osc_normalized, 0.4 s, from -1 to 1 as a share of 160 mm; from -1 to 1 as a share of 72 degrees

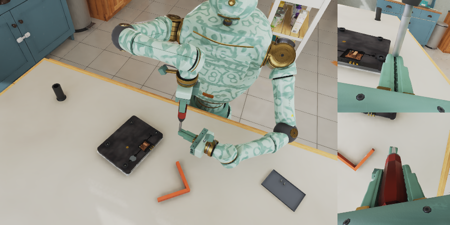R 482 -41 1038, 0 0 -100, -98 -18 0, 30. L 484 -30 872, -20 -97 -12, -98 21 0, 2. Base. Camera 1017 98 1671, -59 -21 -78, -39 92 4

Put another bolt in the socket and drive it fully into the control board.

[0.001, 0.002, 0.031, 0.000, 0.000, 0.000, 0.64, 0.000, 0.000, 0.000, 0.000, 0.000, 0.000, 0.89, 0.000, 0.000, 0.000]
